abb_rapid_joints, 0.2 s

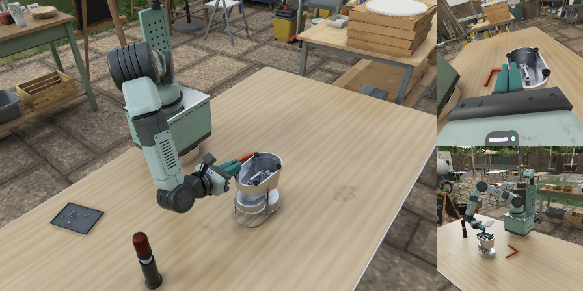R joints 45 59 11 99 49 85 24, 405 -102 211, 6 98 -20, 100 -6 -2, 6. Camera 862 -647 848, -54 57 -62, 75 66 -5
MoveAbsJ [44.9,58.9,11.3,99.4,49.0,85.2,24.4], vmax, fine, tool0;
g_MoveTo 6.1;

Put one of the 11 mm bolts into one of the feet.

MoveAbsJ [45.1,59.1,11.1,99.2,48.8,85.4,24.3], vmax, fine, tool0;
g_MoveTo 0.0;
